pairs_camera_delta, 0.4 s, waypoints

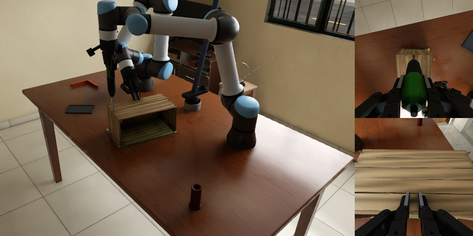R -213 -116 1598, 33 93 -18, -86 22 -47, 14. L -298 -207 1385, -5 87 49, -51 -44 74, 33. Camera 1638, 4 -87 -49

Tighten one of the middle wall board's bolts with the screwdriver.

R: position x=+0 y=+2 z=+1 rotation rx=+0.2 ry=+0.0 rz=+0.1 | L: position x=+0 y=+4 z=+3 rotation rx=+0.1 ry=-0.1 rz=+0.3 grip=-10
